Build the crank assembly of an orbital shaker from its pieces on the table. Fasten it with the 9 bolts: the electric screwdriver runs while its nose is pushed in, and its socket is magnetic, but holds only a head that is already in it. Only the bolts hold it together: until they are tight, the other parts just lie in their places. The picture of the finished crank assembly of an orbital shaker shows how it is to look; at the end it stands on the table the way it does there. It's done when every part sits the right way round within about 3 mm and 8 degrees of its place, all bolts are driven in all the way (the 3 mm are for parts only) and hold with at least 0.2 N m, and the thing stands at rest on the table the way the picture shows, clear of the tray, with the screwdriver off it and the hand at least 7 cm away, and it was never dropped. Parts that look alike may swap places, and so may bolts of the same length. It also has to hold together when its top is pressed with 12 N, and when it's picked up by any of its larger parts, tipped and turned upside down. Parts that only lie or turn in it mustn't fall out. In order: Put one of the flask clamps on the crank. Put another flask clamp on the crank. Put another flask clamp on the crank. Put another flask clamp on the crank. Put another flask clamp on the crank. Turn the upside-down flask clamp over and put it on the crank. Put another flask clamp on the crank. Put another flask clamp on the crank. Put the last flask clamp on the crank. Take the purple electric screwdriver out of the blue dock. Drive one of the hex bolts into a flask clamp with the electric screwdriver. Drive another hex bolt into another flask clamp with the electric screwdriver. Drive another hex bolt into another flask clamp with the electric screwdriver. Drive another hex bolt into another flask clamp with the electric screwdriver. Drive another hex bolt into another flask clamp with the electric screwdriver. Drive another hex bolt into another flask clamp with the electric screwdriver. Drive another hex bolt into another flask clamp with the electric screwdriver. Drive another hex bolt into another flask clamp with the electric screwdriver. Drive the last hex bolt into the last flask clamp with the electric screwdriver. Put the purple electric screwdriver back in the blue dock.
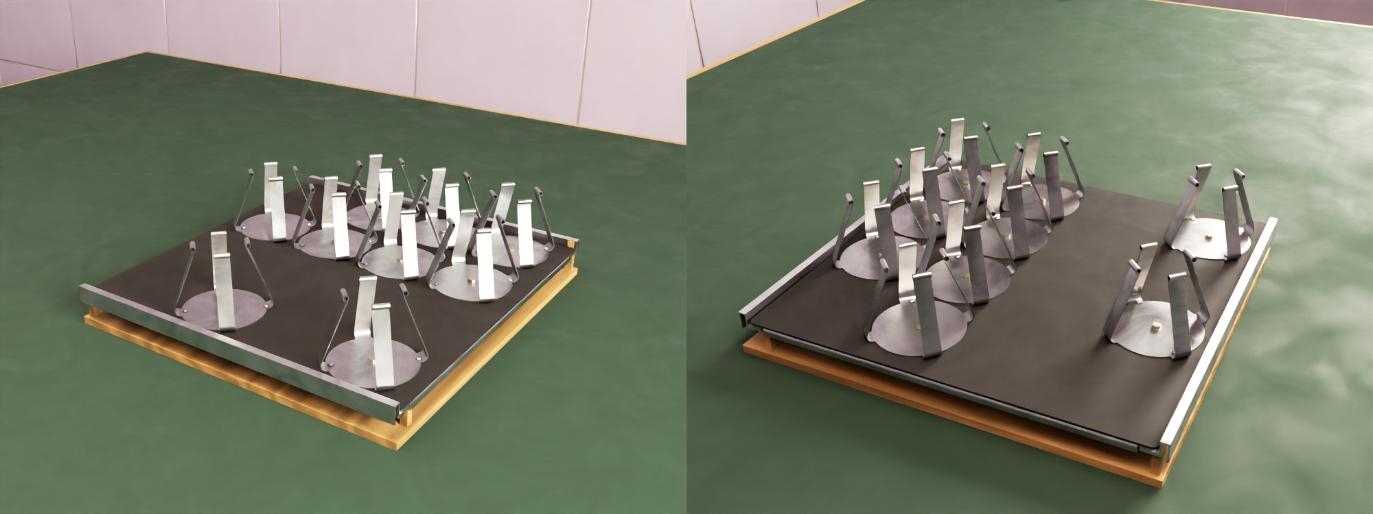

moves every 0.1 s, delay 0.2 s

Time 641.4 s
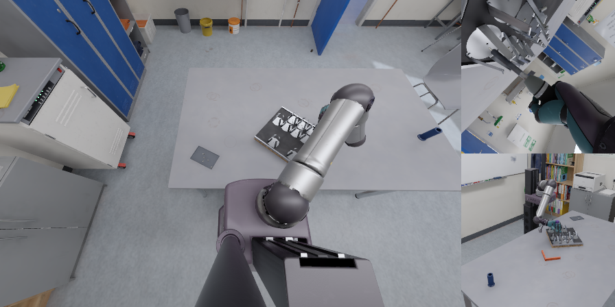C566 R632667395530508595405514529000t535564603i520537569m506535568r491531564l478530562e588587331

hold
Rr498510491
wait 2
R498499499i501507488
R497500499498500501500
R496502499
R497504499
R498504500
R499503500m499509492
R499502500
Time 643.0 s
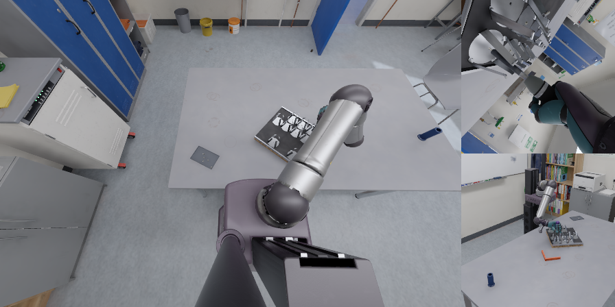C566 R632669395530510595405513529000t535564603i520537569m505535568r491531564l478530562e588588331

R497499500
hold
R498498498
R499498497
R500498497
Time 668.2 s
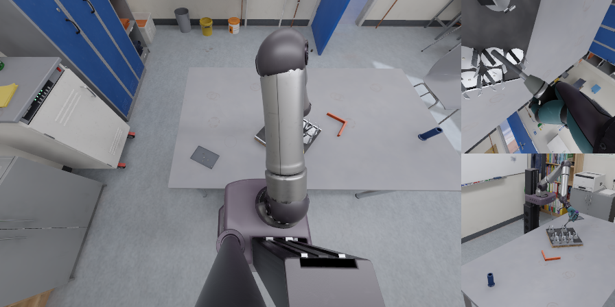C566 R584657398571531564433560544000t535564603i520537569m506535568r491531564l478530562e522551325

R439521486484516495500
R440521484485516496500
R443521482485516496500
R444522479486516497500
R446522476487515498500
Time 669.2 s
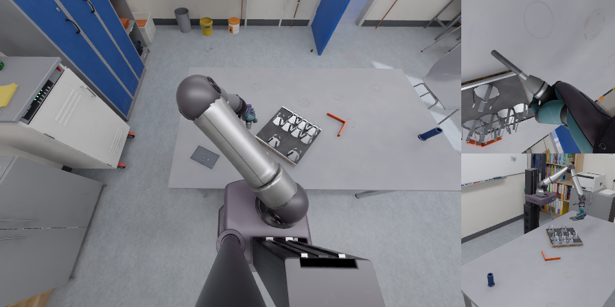C566 R537675383592537512461585536000t535564603i520537569m506535568r491531564l478530562e482566313

R452521465493514501500
R453521464494514501500
R455521463494514501500
R457523463495513501500
R460525465496512501500
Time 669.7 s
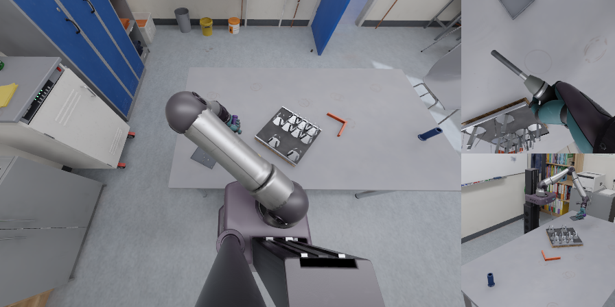C566 R517684369592537489468589533000t535564603i520537569m506535568r491532564l478530562e474574309

R468526470498510501500l500509486
R478525476499507501500
R487520484
R494515490m499509492
R498509495500501501500
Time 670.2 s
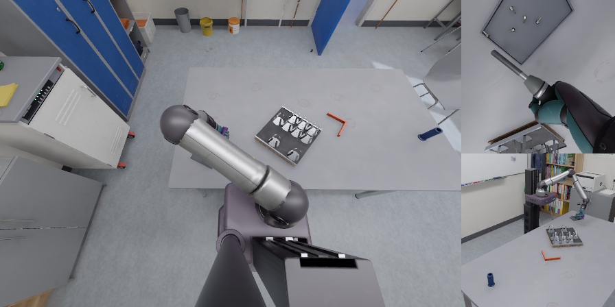C566 R501695355589536473473590534000t535564603i520537569m506535568r491531564l478530562e468582307

hold
R500500499500501502500
Rm500509492
hold
hold
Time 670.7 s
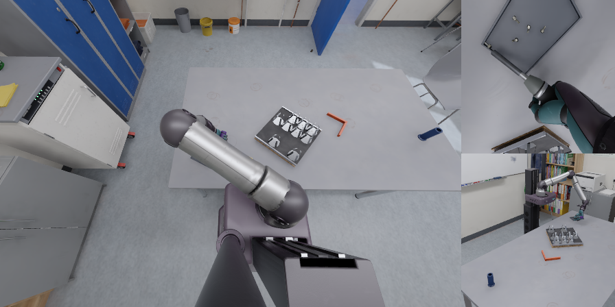C566 R499699353589536471474590534000t535564603i520537569m505535568r491531564l478530562e467585307

hold
hold
hold
hold
hold
hold
hold
Ri501507489m500509492
Rl501509487
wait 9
Ri501507488l500509487
hold
hold
hold
hold
Rr500510491
hold
hold
Rr499510491
hold
hold
hold
hold
hold
hold
hold
Rr498510491
hold
hold
hold
hold
hold
hold
Ri500507488
R500499498500501498500
R500499496498503494500
R500499495497505490500r499510491
R500500494496506489500
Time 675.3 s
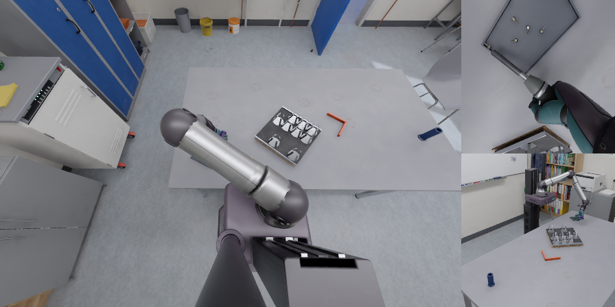C566 R499699353589536470475591534000t535564603i520537569m505535568r491532564l478530562e467585307

R500500493496505491500
R500501494
R500500495499501497500i501507488
R500500495
R501501496501499501500
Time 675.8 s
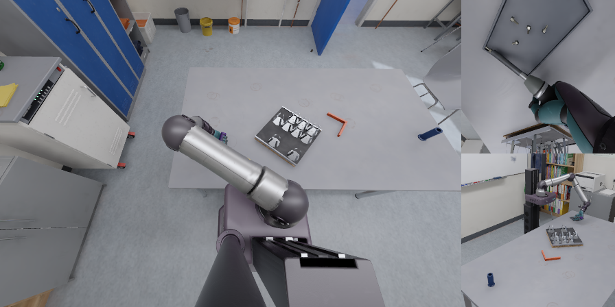C566 R499699350590523463488595530000t535564603i520537569m505535568r491532564l478530562e465592308

R501502497502498503500e497499495
R501503499503497507500
R501504500505495510500
R500505500506493514500r500510492
R500505501507492515500
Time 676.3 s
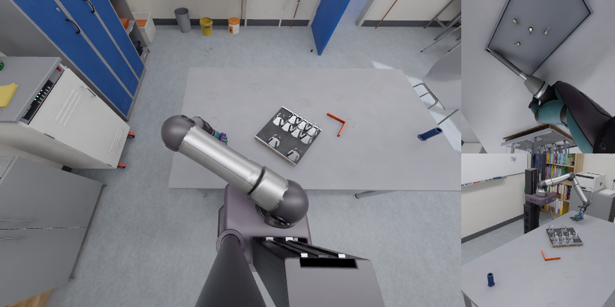C566 R499700350589527464484594531000t535564603i520537568m505535568r491532564l478530562e465591307

R500506501507493515500
R499505500506493513500r499510491
R499504499505495510500
hold
R501500500
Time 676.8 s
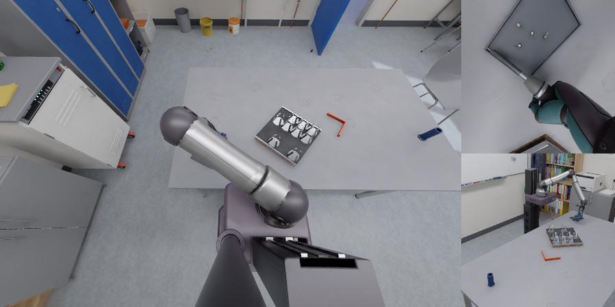C566 R498703351585546474464586536000t535564603i520537568m505535568r491532564l478530562e468583307

R502497503
R503495506
R504493508
R503494506501499500500
R502496504
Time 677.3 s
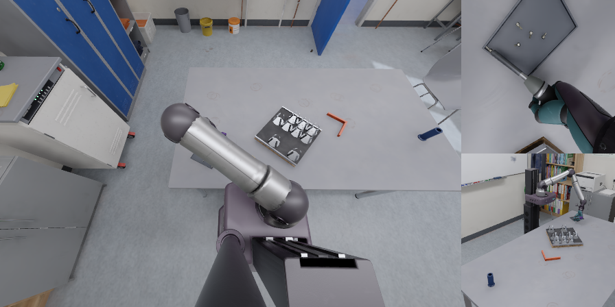C566 R499703353584549477461584537000t535564603i520537568m505535568r491532564l478530562e469580308

hold
R501498500
hold
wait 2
Rr498510491
hold
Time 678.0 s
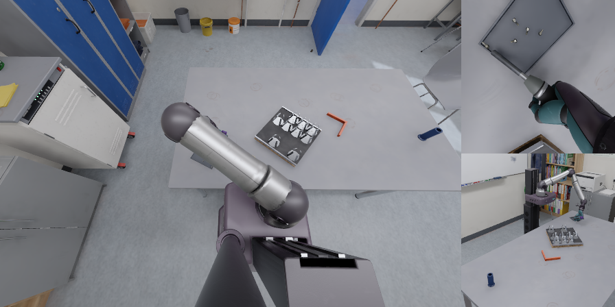C566 R499702354584549478461584537000t535564603i520537569m505535568r491532564l478530562e470580308

hold
hold
hold
Rr499510491l500509486
hold
hold
hold
Ri501508489
hold
hold
hold
hold
hold
hold
Rm501509492
hold
hold
Rm500509492
Ri501507488
hold
Rr499510490
hold
Rm499509492
hold
hold
hold
hold
hold
Rr499510491
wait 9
Rm500509492
R500499499
R499500499501499504500
R498502499503497508500i500507488
R497504499504495512500
R496506498505494514500
R497506498505495513500
R497505497
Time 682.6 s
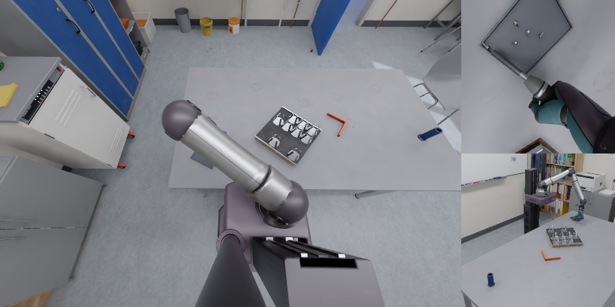C566 R498703354582555481455581538000t535564603i520537569m505535568r491532564l478530562e471578308

R499503496502498505500i501507488
R499502496501499503500
R500501496
R501500496500501499500
R502498495499502495500
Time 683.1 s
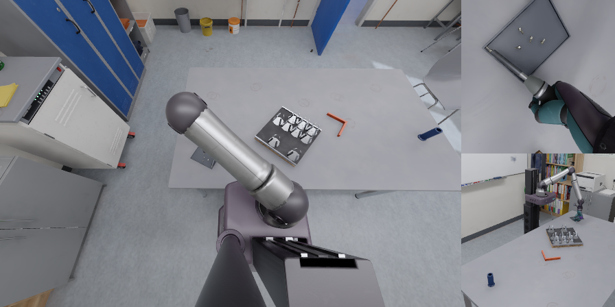C566 R497705354576564487444573538000t535564603i520537568m505535568r491532564l478530562e474574310

R502496495497504490500
R502494494496505486500
R502494494495506484500
R502494494495505485500
R501495495496504487500l501509487e484522490
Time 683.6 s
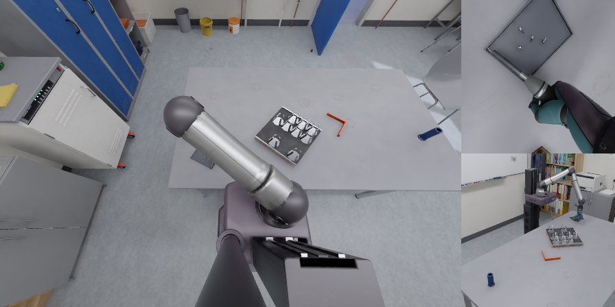C566 R497705352579558482451579538000t535564603i520537568m505535568r491532564l478530562e472577308

R500496496498503491500
R500498497499501495500
R501498501501499501500
R502498505503497505500
R502498508504495508500
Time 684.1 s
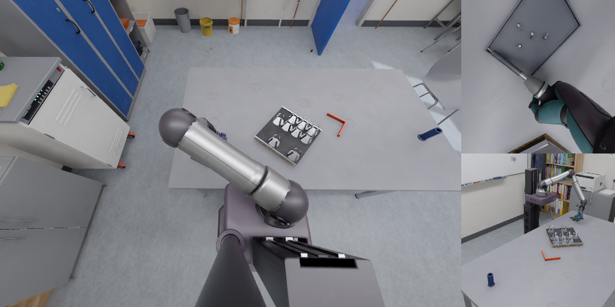C566 R498702351586544473466587536000t535564603i520537568m505535568r491532564l478530562e467583306

R503498510505495509500
R502498508
R502499504502498505500
hold
Rr499510492
